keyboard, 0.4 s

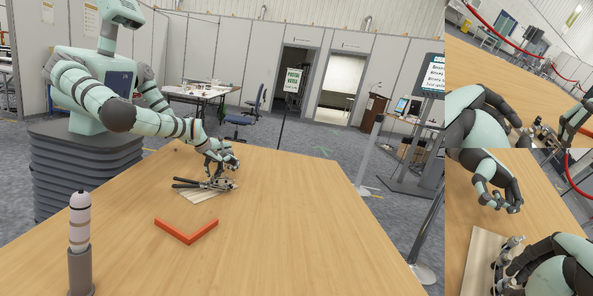R 16 399 902, -1 100 -1, 98 2 22, 13, tips 12 27 104, 20 52 106, 5 53 105. L 69 396 982, -45 18 -88, -89 0 45, 5, tips 15 -27 91, 15 -52 92, 6 -36 62. Base. Camera 449, 4 30 95, 99 -14 0

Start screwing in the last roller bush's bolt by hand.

R> d1 s1 q41
